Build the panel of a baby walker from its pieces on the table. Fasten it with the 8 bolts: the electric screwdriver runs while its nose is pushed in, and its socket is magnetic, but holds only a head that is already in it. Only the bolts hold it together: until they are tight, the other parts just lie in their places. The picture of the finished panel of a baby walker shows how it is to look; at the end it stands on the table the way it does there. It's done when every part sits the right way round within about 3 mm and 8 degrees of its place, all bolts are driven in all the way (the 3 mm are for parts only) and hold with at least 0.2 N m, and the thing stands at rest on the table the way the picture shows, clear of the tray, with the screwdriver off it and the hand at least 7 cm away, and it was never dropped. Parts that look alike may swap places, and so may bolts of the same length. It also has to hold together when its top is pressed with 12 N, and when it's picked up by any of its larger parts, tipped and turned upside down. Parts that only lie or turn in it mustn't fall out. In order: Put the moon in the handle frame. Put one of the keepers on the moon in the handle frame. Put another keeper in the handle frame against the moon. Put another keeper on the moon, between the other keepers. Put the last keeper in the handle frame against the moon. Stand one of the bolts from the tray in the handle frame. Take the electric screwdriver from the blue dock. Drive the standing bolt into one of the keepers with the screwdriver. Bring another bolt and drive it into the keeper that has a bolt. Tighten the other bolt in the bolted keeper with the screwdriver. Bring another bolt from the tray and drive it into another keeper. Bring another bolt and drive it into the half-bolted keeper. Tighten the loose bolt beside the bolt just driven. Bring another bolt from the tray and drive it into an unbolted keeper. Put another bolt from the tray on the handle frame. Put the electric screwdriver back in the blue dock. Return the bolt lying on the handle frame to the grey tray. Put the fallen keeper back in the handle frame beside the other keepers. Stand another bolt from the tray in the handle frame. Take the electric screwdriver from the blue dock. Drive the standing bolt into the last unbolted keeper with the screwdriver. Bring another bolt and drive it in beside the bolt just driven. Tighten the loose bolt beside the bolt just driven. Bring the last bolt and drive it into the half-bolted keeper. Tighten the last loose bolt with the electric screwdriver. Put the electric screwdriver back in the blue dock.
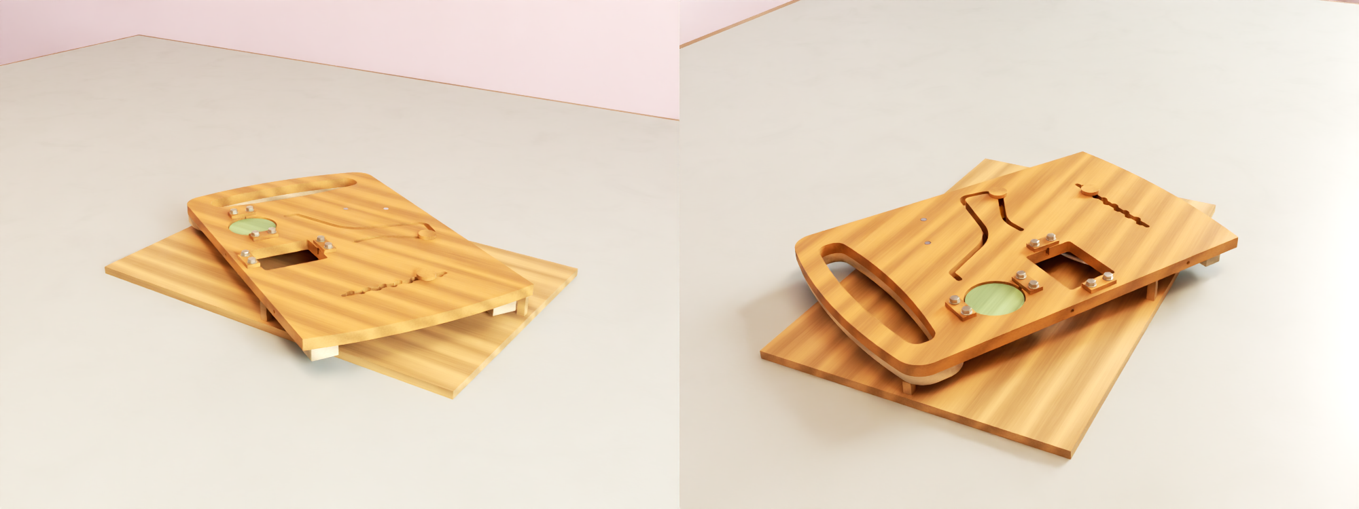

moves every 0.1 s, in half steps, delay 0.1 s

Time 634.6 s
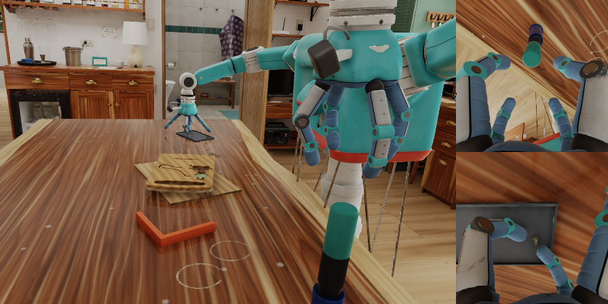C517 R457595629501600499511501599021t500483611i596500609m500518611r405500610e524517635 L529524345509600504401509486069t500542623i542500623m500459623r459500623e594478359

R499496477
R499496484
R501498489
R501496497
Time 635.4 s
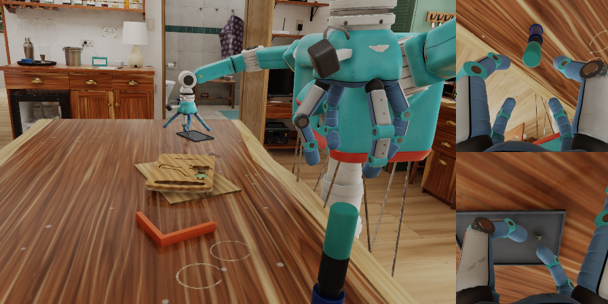C517 R457592625500600499511501599019t500484611i596500609m500517611r405500610e524516635 L529524345509600504401509486069t500542623i542500623m500459623r459500623e594478359

R516474518t500503498m500495497r504500503
R512484511i495500504r505500504
R506492506t500502499i495500504r503500502
Rt500502500i495500504m500498500r501500501
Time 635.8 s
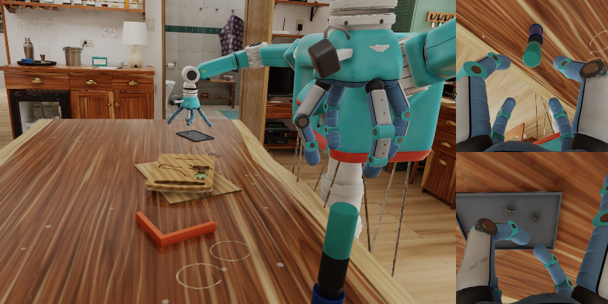C517 R459588628500600499511501599011t500487609i591500613m500512608r412500615e527512637 L529524345509600504401509486069t500542623i542500623m500459623r459500623e594478359

Ri494500504
Ri495500503m500498500r499500499
Rt500502500i496500502
Rt500498502i511500492m500502503r494500495
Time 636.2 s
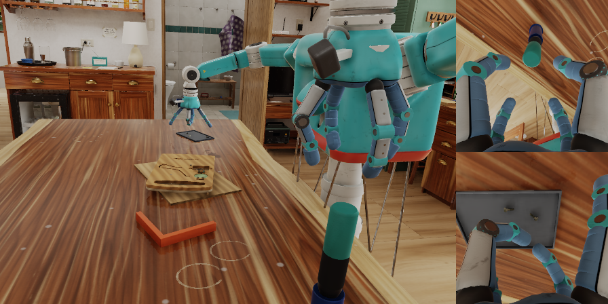C517 R459588628501600499511501599007t500489609i584500617m500510608r414500617e528512637 L529524345509600504401509486069t500542623i542500623m500459623r459500623e594478359

Ri511500492m500503503r492500494
Ri510500492r491500493
hold
hold
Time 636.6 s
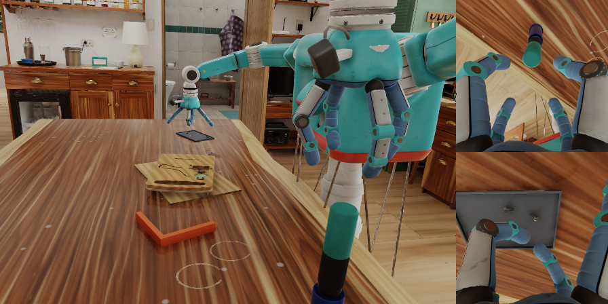C517 R459588628501600499511501599011t500487611i594500610m500512611r405500610e528512637 L529524345509600504401509486069t500542623i542500623m500459623r459500623e594478359

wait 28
Rt500494505m500506505
Rt500480512m500523513
Rt500461515m500540515
Rt500451508m500546509
